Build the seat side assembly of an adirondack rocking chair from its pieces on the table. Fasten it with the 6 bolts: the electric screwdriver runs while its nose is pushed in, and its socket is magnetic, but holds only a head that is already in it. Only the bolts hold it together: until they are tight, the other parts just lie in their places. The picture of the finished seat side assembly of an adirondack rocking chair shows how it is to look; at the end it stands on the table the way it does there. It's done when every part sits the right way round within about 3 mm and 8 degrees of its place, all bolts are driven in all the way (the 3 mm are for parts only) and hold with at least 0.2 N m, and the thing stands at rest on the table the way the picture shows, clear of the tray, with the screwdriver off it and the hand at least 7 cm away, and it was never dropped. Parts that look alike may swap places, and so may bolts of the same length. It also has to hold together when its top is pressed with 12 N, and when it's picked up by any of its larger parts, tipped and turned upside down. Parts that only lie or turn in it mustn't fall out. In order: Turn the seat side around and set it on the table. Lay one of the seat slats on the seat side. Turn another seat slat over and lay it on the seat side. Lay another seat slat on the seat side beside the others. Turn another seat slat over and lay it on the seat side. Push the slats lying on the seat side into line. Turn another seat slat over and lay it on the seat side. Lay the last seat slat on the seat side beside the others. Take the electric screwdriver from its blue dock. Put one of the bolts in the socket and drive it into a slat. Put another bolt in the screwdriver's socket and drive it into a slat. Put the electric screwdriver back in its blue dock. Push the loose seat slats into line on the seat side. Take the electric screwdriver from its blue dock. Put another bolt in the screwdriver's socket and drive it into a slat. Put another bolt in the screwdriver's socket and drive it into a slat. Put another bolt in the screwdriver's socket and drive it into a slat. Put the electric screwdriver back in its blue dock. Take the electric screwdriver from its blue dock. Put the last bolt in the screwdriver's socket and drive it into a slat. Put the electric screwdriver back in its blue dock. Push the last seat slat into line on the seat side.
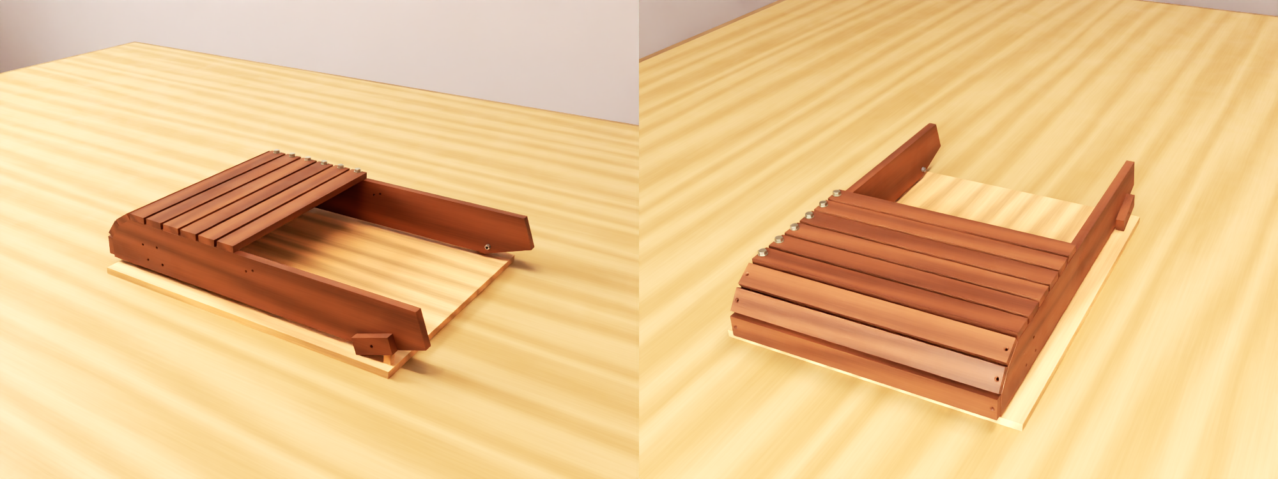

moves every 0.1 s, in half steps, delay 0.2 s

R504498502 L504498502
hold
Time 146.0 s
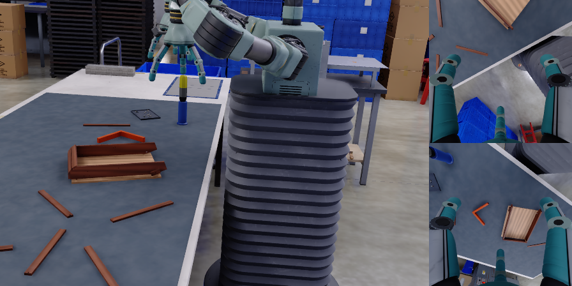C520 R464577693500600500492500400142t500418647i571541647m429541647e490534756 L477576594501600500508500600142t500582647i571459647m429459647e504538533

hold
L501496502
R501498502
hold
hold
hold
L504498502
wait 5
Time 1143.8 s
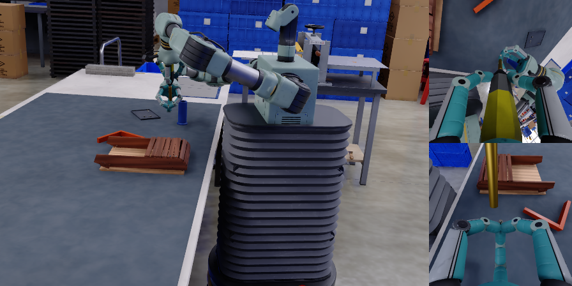C520 R459638727501557418413541527000t500492631i507504631m494503630e508621822 L461601708499587550417472548027t500521645i518488645m482489646e491562616

L491520508501468482500
L495516507500478487500
L498510504
L501506502
L501502502499514508500
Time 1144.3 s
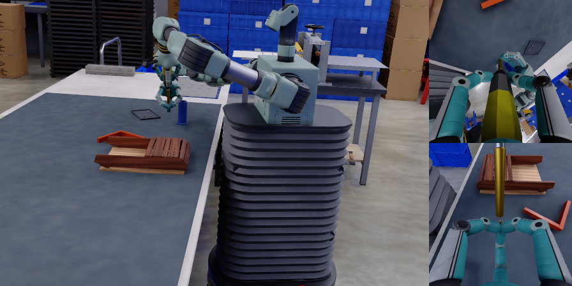C520 R459638727501557418413541527000t500492631i507504631m494503630e508621822 L459605710499587550407482531027t500521645i518488645m482489646e489565618

L503500500500536523500
R502496499 L503498500501562536500
L504498499501578546500
L503498497499584550500
L503498497500588551500
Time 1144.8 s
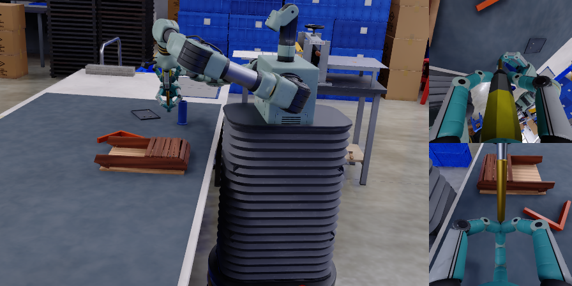C520 R459638727501557418413541527000t500492631i507504631m494503630e508621822 L459606711499587550417472548027t500521645i518488645m482489646e489566618

L503498497500588551500
L503498497500588551500
L503498497499580547500
L503500497500566538500
L503502500500542526500
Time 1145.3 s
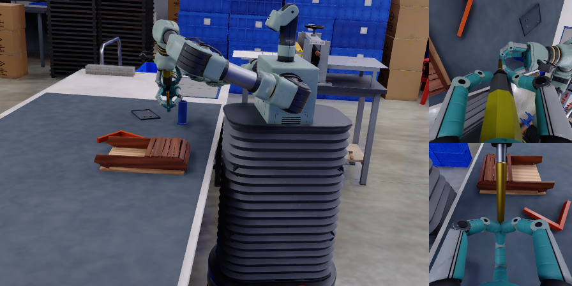C520 R459638727501557418413541527000t500492631i507505631m494504630e508621822 L459607711499586550471452583027t500521645i518488645m482489646e488567618

L503504500500516510500
Ri497498498m503498499 L503506503500494497500
Rm504498498 L504508505500482490500
Ri496497497m505497497 L504510505498480488500
Rt500503498i495496496 L505510506500484490500i468523473
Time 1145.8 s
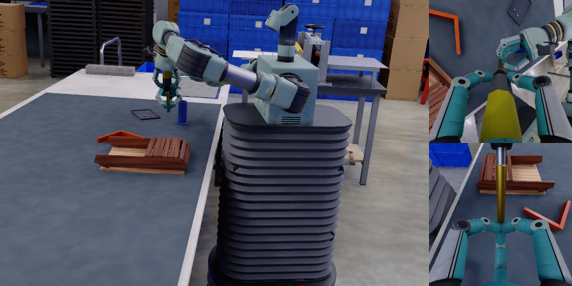C520 R459638728501557418413541528000t500492631i507505631m493504631e508621822 L459608711499586551494449586027t500521645i518488645m481489646e488568618

Ri494496496m506496496 L504508505499488493500
Rt500504497i494496495m507495495
Ri493495495m508495495 L503502500500494497500
Rt500505497i493495494m509495494 L503496497500494497500t499473485
Rt500505496m510495493 L503492495500494497500t499473485
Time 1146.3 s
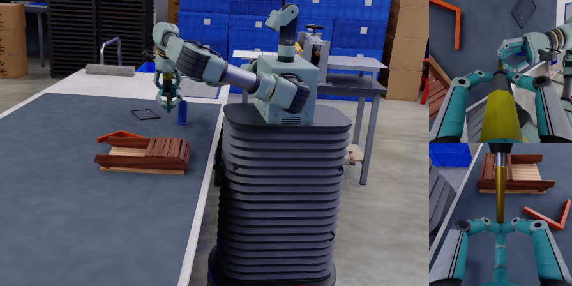C520 R459638728501557418413541528000t500492631i506505632m493504631e508621822 L459609712499586550483450585027t500521645i518488645m481489645e488569618

Rt500506496i492494493m510494492 L504488492t499473485
L504486492t499473485
Rm511494492 L504482492499498498500t499473485
Rm510494492 L505478491t499473485
Rt500505496i493495493m508496494 L504476489t499473485
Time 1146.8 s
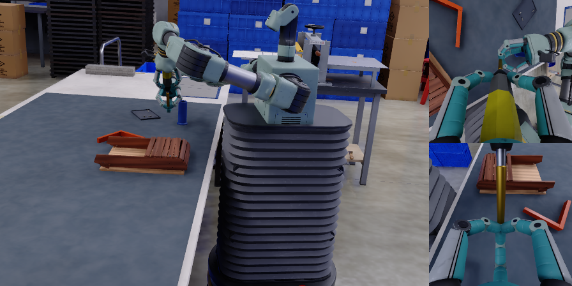C520 R459638727501557418413541527000t500493632i506505632m493504631e508621822 L459608711499586551480450584027t500521645i518488645m482489646e488568618

Rt500502498i496497496m504498497 L504474486t499473485
Rt500501499i498498498m503499499 L503474485t499473485
Rm503499498 L503474485t499473485
R503498497t500502499i497498498m503498498 L503474487t499473485
L502478490t499473485
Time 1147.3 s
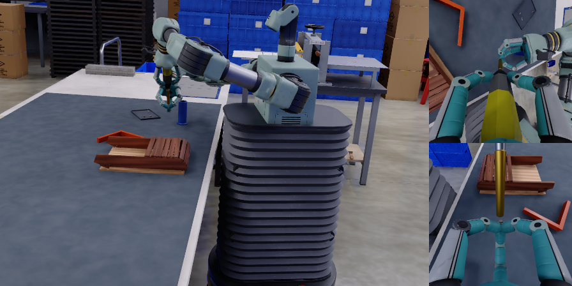C520 R459638727501557418413541527000t500492632i507504632m494503631e507621822 L459604709499587550479451585027t500521645i518488645m482489646e489566616

Lt499473485
Lt499473485
Lt499473485
Lt499473485
Lt499473485
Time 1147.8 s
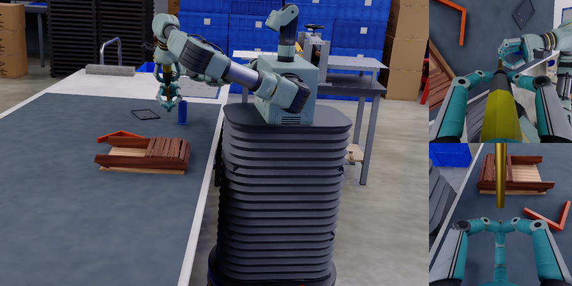C520 R459638727501557418413541527000t500492632i507504632m494503631e508621822 L459601707499586550480451585027t500521645i518488645m482489646e490564616

Lt499473485
Lt499473485
Lt499473485
Lt499473485
Lt499473485
Lt499473485
Lt499473485
Lt499473485
Lt499473485
Lt499473485
Lt499473485
Lt499473485
Lt499473485
Lt499473485
Lt499473485
Lt499473485
Lt499473485
Lt499473485
Lt499473485
Lt499473485
Lt499473485
Lt499473485
Lt499473485
Lt499473485
Lt499473485
L503496497500496500500t499473485
L506496498501490494500t499473485
L506496498500476487500t499473485
L507494497501462479500t499473485
L509492495499446470500t499473485
L511490494500434462500t499473485
L512490496500428459500t499473485
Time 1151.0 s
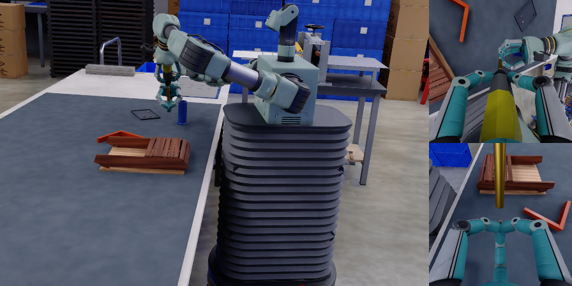C520 R459638727501557418413541527000t500492632i507504632m494503631e508621822 L459601707499586550465453581027t500521645i518488645m482489646e490564616

L510490497500432462500t499473485
L507492497500444469500t499473485
L506492498500458477500t499473485
L506494498500472484500t499473485
Lt499473485
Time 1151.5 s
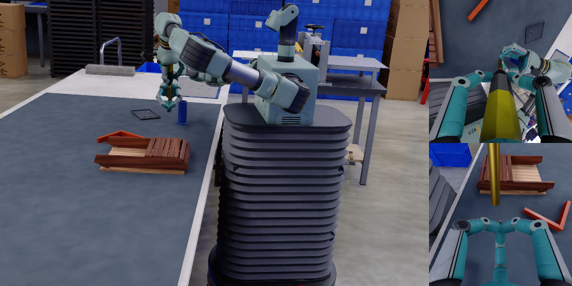C520 R459638727501557418413541527000t500492632i507504632m494503631e508621822 L461600707499587550424467556027t500521645i518488645m482489646e491562615

Lt499473485
Lt499473485
Lt499473485
Lt499473485i468522474
Lt499473485
Lt499473485
Lt499473485
Lt499473485
Lt499473485
Lt499473485
Lt499473485
Lt499473485
Lt499473485
Lt499473485
Lt499473485
Lt499473485
Lt499473485
Lt499473485
Lt499473485
Lt499473485
Lt499473485
Lt499473485
Lt499473485
Lt499473485
Lt499473485
Lt499473485
Lt499473485
Lt499473485
Lt499473485
Lt499473485
Lt499473485
Lt499473485
Lt499473485
Lt499473485
Lt499473485
Lt499473485
Lt499473485
Lt499473485
Lt499473485
Lt499473485
Lt499473485m532520476
Lt499473485
Lt499473485
Lt499473485
Lt499473485
Lt499473485
Lt499473485
Lt499473485
Lt499473485
Lt499473485
Lt499473485
Lt499473485
Lt499473485
Lt499473485
Lt499473485
Lt499473485
Lt499473485
Lt499473485
Lt499473485
L500500500499492496500t499473485
L497508503500484490500t499473485
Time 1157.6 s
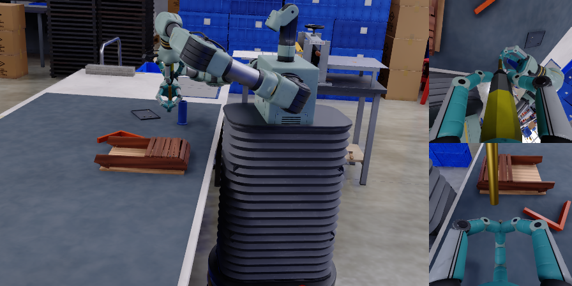C520 R459638727501557418413541527000t500492632i507504632m494503631e508621822 L461600707499587549418471549027t500521645i518488645m482489646e491562615

L493520508500472484500t499473485
L491530515501464479500t499473485
L491530515501468482500t499473485
L496522514t499473485
L498512507t499473485
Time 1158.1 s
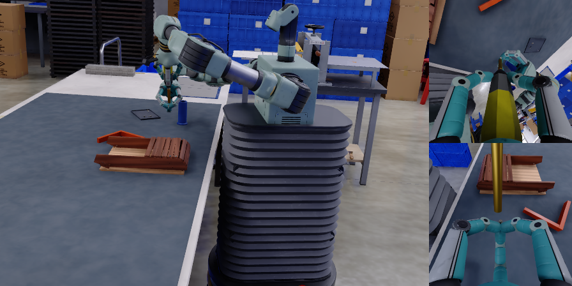C520 R459638727501557418413541527000t500492632i507504632m494503631e508621822 L459605709499587549408480534027t500521645i518488645m482489646e490564617

L503504503t499473485
L503500500500514510500t499473485
L504498502500538523500t499473485
L503498500499562537500t499473485
L503498500499578547500t499473485
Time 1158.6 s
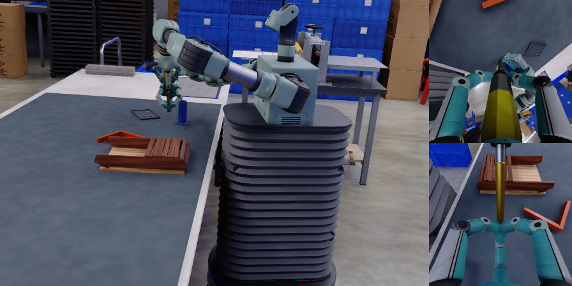C520 R459638727501557418413541527000t500492632i507504632m494503631e507621822 L459607711499587549409478536027t500521645i518488645m482489646e489566618

L504498499499586550500t499473485
L504498499500588551500t499473484
L503496497500590551500t499473484
L503498497500588551500t499473485
L502498499501580546500t499473485
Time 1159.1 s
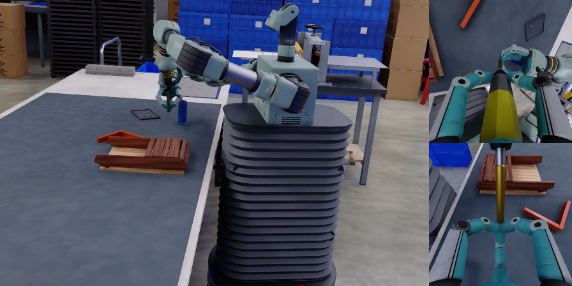C520 R459638727501557418413541527000t500492632i507504632m494503631e508621822 L459607711499587550453456576027t500521645i518488645m482489646e488567618

L503500500500566538500t499473485
L503502503t499473484
L503504503499512508500t499473484
Rm504498498 L504506505499492496500t499473484
Rt500503498i496497497 L502510506500482490500t499473484
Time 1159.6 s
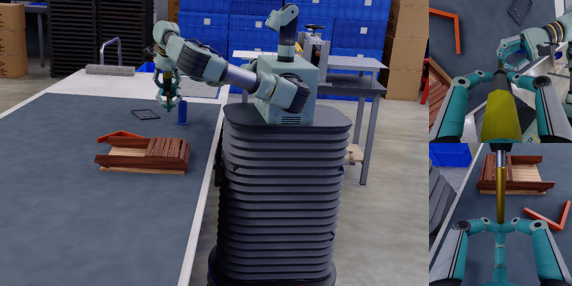C520 R459638727501557418413541528000t500492632i506505632m493504631e508621822 L459608711499587550497450587027t500521645i518488645m481489646e488568618

R503494497m506497497 L505510506501480489500t499473484
Rt500504498i495496496m507496496 L504512505501482492500t499473485
Rt500504497i494496495m507496495 L505510503501488494500t499473485
R503492495i494495494m508495494 Lt499473485i468523474
Rt500505496i493494493m509495493 L504502502500494497500t499473484
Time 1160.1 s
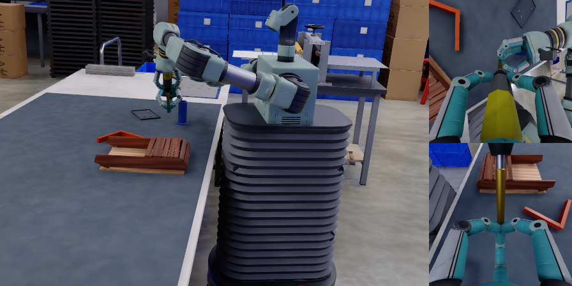C520 R459638728501558418413541528000t500493632i506505632m492504632e508621823 L459609712498587550485450586027t500521645i518488645m481489646e488569619

L503498497501492494500t499473484
Rt500506496i492494493m511494493 L503492495t499473484
Rt500506495i492494492m511494492 L505488493t499473485
L504484492t499473485
L504482489t499473485
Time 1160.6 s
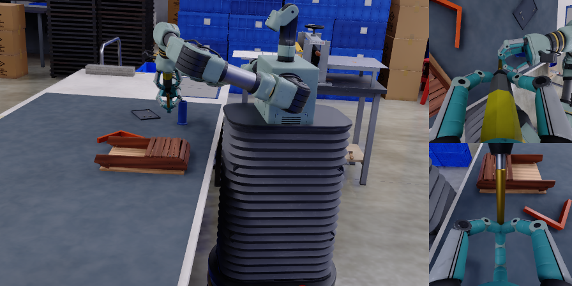C520 R459638728501557418413541528000t500493632i506505632m493504632e508621822 L459609712499587550481451585027t500521645i518488645m481489646e488568618

Ri492494493m510495494 L503478487t499473484
R502496499t500503498i496496496m506497497 L501476486t499473484
Rt500502499i497497498m503498498 L501474486t499473484
L503474485t499473484
Ri497497497 L504476486t499473484
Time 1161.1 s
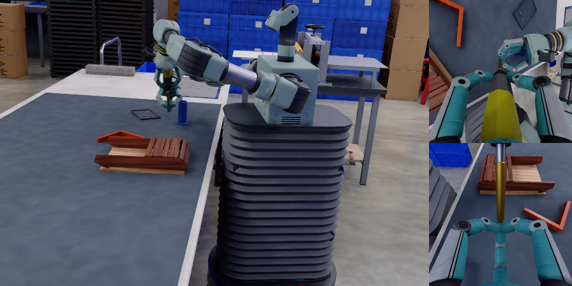C520 R459638727501557418413541527000t500492632i506504632m494503632e508621822 L459606710499587550480451585027t500521645i518488645m482489646e489567617

Rt500503498i496497497m505498497 L504476486t499473484
L504480489t499473484
Lt499473484
Lt499473484
Lt499473484
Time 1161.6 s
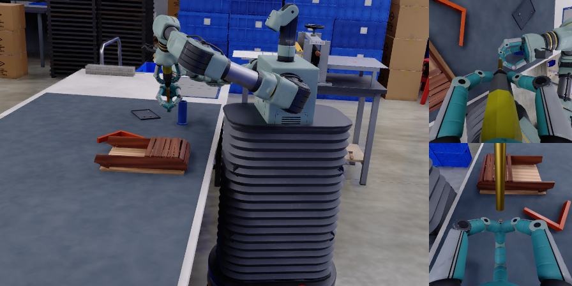C520 R459638727501557418413541527000t500492632i506504632m494503632e508621822 L459602708499587550480451585027t500521645i518488645m482489646e490565616

Lt499473484m533520475
Lt499473484
Lt499473484
Lt499473484i468522474
Lt499473484
Lt499473484
Lt499473484
Lt499473484
Lt499473484
Lt499473484
Lt499473484
Lt499473484
Lt499473484
Lt499473484
Lt499473484
Lt499473484
Lt499473484
Lt499473484
Lt499473484
Lt499473484
Lt499473484
Lt499473484
Lt499473484
Lt499473484
Lt499473484
Lt499473484
Lt499473484
L503496497500496497500t499473484
L503496497499488493500t499473484
L505494496500476487500t499473484
L505492496500462477500t499473484
L507490497500446469500t499473484
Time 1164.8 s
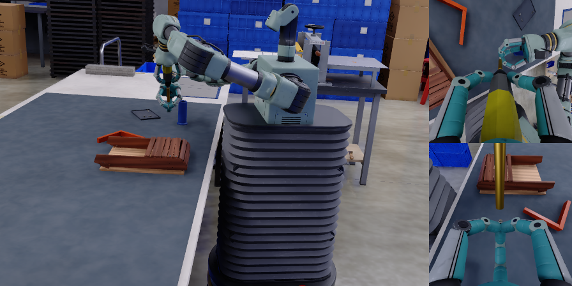C520 R459638727501557418413541527000t500492632i506504632m494503632e508621822 L459602708499587550475451584027t500521645i518488645m482489646e490565616

L509488495500432462500t499473484
L512488496500428459500t499473484
L509490495500432462500t499473484e506486501
L509490495499444467500t499473484
L506492495501456476500t499473485
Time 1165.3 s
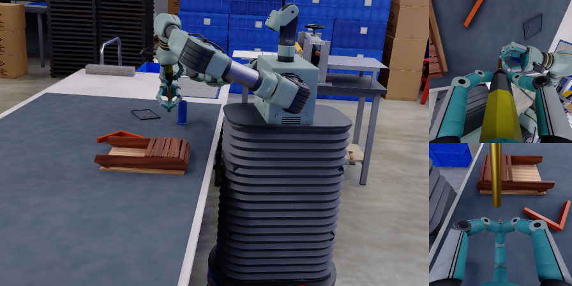C520 R459638727501557418413541527000t500492632i506504632m494503632e508621822 L461601707499587550433463564027t500521645i518488645m482489646e491563616

L506492498500472484500t499473485
Lt499473484
Lt499473484
Lt499473485
L503496497t499473485i468522475
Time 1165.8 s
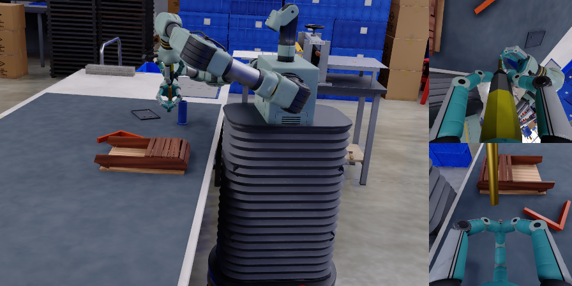C520 R459638727501557418413541527000t500492632i506504632m494503632e508621822 L461600707499587549417471549027t500521645i518488645m482489646e491562616

Lt499473485
Lt499473485
Lt499473484
Lt499473484
Lt499473485
Lt499473485
Lt499473485
Lt499473485
Lt499473485
Lt499473485
Lt499473485
Lt499473485
Lt499473485
Lt499473485
Lt499473485
Lt499473485
Lt499473485
Lt499473485m532521475
Lt499473485
Lt499473484
Lt499473484
Lt499473484
Lt499473485
Lt499473485
Lt499473484
Lt499473484
Lt499473484
Lt499473484
Lt499473484
Lt499473484
Lt499473484
Lt499473484
Lt499473484
Lt499473484i468521475
Lt499473484
Lt499473484
Lt499473485
Lt499473485m533520475
Lt499473484
Lt499473484
Lt499473484
Lt499473485
Lt499473485
Lt499473484
Lt499473484
Lt499473484
Lt499473484
Lt499473484
Lt499473484
Lt499473484i468522475
Lt499473484
Lt499473484
Lt499473484
Lt499473484
L503496497500498500500t499473484
L500500500499492496500t499473484
L497508503500482490500t499473484
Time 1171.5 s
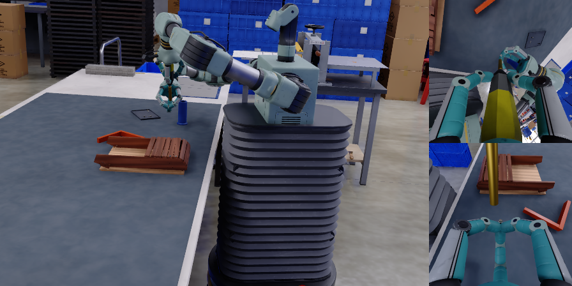C520 R459638727501557418413541527000t500492632i506504632m494503632e508621822 L461601707499587549417472549027t500521645i518488645m482489646e491562615

L492518509500472484500t499473484
L490526516501464479500t499473484
L491524515501470482500t499473484
L494518512501480489500t499473484
L499508506t499473484
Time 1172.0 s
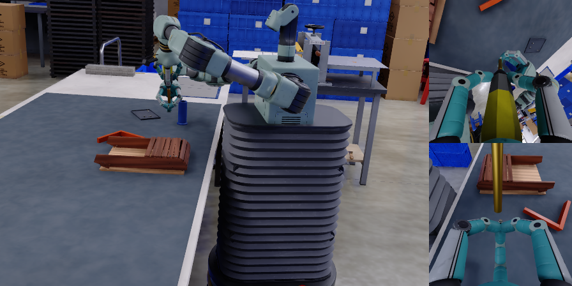C520 R459638727501557418413541527000t500492632i506504632m494503632e508621822 L459605709500587549408480534027t500521645i518488645m482489646e490564618

L503504503500498500500t499473484
R503496497 L504500499499518511500t499473484
L504500499499542524500t499473484
L504498499500564538500t499473484
L504498499501578546500t499473484
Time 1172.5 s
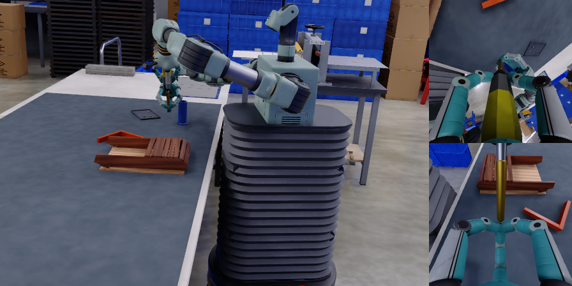C520 R459638727501557418413541527000t500492632i506504632m494503632e508621822 L459606710499587549410478537027t500521645i518488645m482489646e489565618

L504498499502586550500t499473484
L505498496500588551500t499473484
L505500496500588551500t499473484
L504500499500588551500t499473484
L504502499501578546500t499473484
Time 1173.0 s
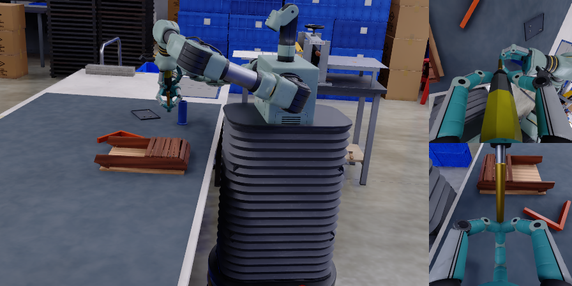C520 R459638727501557418413541527000t500492632i506504632m494503632e508621822 L459607711499587550454455577027t500521645i518488645m482489646e489566618

L504502502500564538500t499473484
L504504502500536523500t499473484
L503506503501510507500t499473484
L502508506501492494500t499473484
L501510507501482489500t499473484
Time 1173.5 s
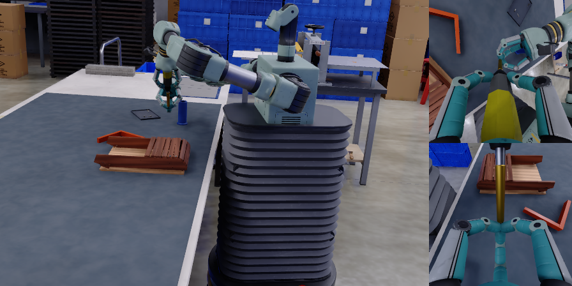C520 R459638728501557418413541528000t500492632i506505632m493504632e508621822 L459608711498586551497449586027t500521645i518488645m482489646e488568617

L502510509500482487500t499473485m533521475
Rt500504497i496496496m506497496 L503510507500484490500t499473485
Rm507496495 L504506505499488493500t499473485
Rt500505497i496494495m508496495 L505504503t499473485
Ri495494494m509495494 L506500501501494494500t499473485
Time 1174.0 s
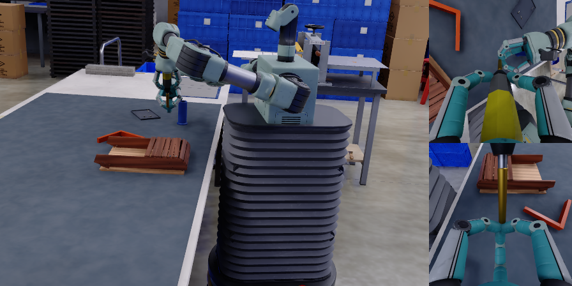C520 R459638728501557418413542528000t500492632i505505632m492504632e508621823 L459609712498587550485450585027t500521645i518488645m482489646e488568618

Rt500506496i494493494m510495494 L506496498501494494500t499473484i468521475
Ri494493493m510495493 L505490496501494494500t499473484
Rt500507495i493492492m511494492 L506488495t499473485
Rm512494492 L505486493t499473485
Ri492492491m512494491 L505484491t499473484
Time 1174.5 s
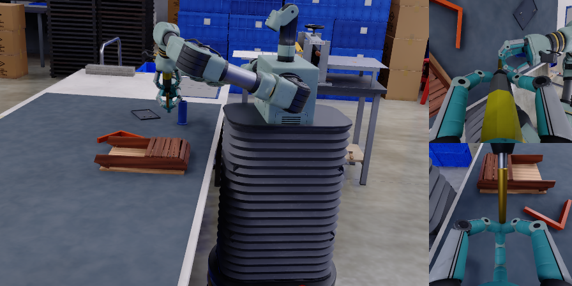C520 R459638728501557418413542528000t500493632i505505632m492504632e508621822 L459608711498587550481451585027t500521645i518488645m482489646e488568618

L505480491t499473484
Ri492493492m511494492 L504478489t499473484
Rt500505497i495495495m507496496 L503478487t499473484
Rt500503498i497496497m504498497 L501478486t499473484m533521474
L501478486t499473484
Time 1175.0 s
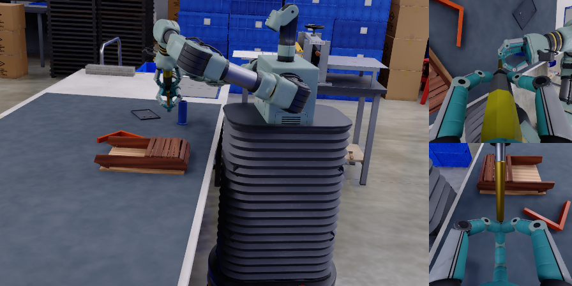C520 R459638727501557418413541527000t500493632i506504633m494503632e508621822 L459606710499587550480451585027t500521645i518488645m482489646e489566617

L503476487t499473484
L504480489t499473484
Lt499473484
Lt499473484
Lt499473484
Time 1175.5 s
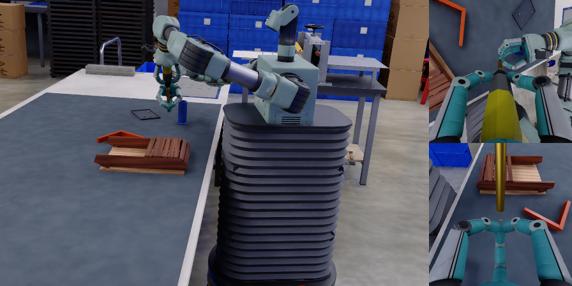C520 R459638727501557418413541527000t500493632i506504633m494503632e508621822 L459603708499586550480451585027t500521645i518488645m482489646e490565616

Lt499473484
Ri496497497 Lt499473484
R503498497 Lt499473484
Lt499473484
Lt499473484
Lt499473484
Lt499473484
Lt499473484
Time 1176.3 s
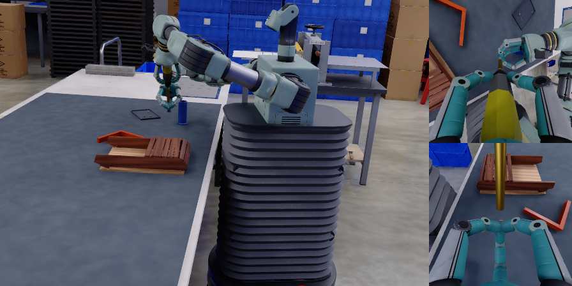C520 R459638727501557418413541527000t500493632i506504633m494503632e508621822 L459603708499587550480451585027t500521645i518488645m482489646e490565616

Lt499473484
Lt499473484
Lt499473484
Lt499473484
Lt499473484
Lt499473484
Lt499473484
Lt499473485
Lt499473485
Lt499473485
Lt499473484
Lt499473484
Lt499473485
Lt499473485
Lt499473485
Lt499473485
Lt499473485
Lt499473485
Lt499473485
Lt499473485
Lt499473485
Lt499473485
Lt499473485
Lt499473485
Lt499473485
Lt499473485
Lt499473485i469522476
Lt499473485
Lt499473485
Lt499473485
Lt499473485
Lt499473485
Lt499473485
Lt499473485
Lt499473485
Lt499473485
Lt499473485
Lt499473485
Lt499473485
Lt499473485
Lt499473485
Lt499473485
Lt499473485i469521476
Lt499473485
Lt499473485
Lt499473485
Lt499473485
Lt499473485
Lt499473485
Lt499473485
Lt499473485
Lt499473485
Lt499473485
Lt499473485
Lt499473485
Lt499473485
Lt499473485
Lt499473485
Lt499473485
Lt499473485
Lt499473485
Lt499473485
Lt499473485
Lt499473485
Lt499473485
Lt499473485
Lt499473485
Lt499473485
Lt499473485
Lt499473485
Lt499473485
Lt499473485
Lt499473485
Lt499473484
Lt499473484
Lt499473484
Lt499473484
Lt499473484
Lt499473484
Lt499473484
Lt499473484
Lt499473484
Lt499473484
Lt499473484
Lt499473484
Lt499473484
Lt499473484
Lt499473484
Lt499473484
Lt499473484
Lt499473484
Lt499473484
Lt499473484
Lt499473484
Lt499473484
Lt499473484
Lt499473484
Lt499473484
Lt499473484
Lt499473484
Lt499473484
Lt499473484
Lt499473484
Lt499473484m533521473
Lt499473484
Lt499473484
Lt499473484
Lt499473484
Lt499473484
Lt499473484
Lt499473484
Lt499473484
Lt499473484
Lt499473484
Lt499473484
Lt499473484
Lt499473484
Lt499473484
Lt499473484
Lt499473484
Lt499473484
Lt499473484
Lt499473484
Lt499473484
Lt499473484
Lt499473484
Lt499473484
Lt499473484
Lt499473484
Lt499473484
Lt499473484m534521473
Lt499473484
Lt499473484
Lt499473484
Lt499473484
Lt499473484
Lt499473484
Lt499473484
Lt499473484
Lt499473484
Lt499473484
Lt499473484
Lt499473484
Lt499473485
Lt499473485
Lt499473485
Lt499473484
Lt499473484
Lt499473485
Lt499473485
Lt499473485
R502496499 L502494496500498500500t499473485
R502494499 L504486492501490494500t499473485
R501488502 L503472485500482490500t499473485
R498474510503500500500 L504452473501466482500t499473485
R490462523506500501500 L504432463500452474500t499473485i469521477
R480454545511500501500 L509414451499438464500t499473485
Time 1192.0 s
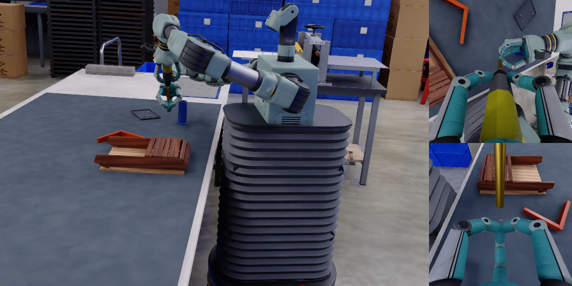C520 R459637728501557418413541527000t500493632i506504633m494503632e507621822 L459600706499587550471452583027t500521645i518488645m482489646e491563615

R469456566520500499500 L513404446500430459500t499473485
R457464589530500499500 L514406447500430459500t499473485
R446474605538502500500 L512416454501438463500t499473484
R440484613546502499500 L508436465501452473500t499473484
R436490618548502499500 L505456475501466482500t499473484
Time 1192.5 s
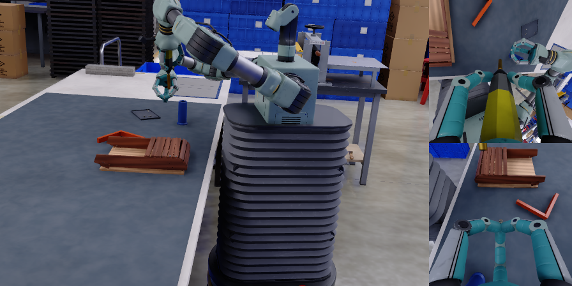C520 R452630741501568427413537533000t500493632i506504633m494503632e505612823 L461583697499587550428465560027t500521645i518488645m482489646e497554611

R436490618551502500500 Lt499473484
R436492621551500500500 Lt499473484
R436492621552502501500 Lt499473484
R436496621554502500500 Lt499473484
R436494618554502500500 L503494497500500500500t499473484
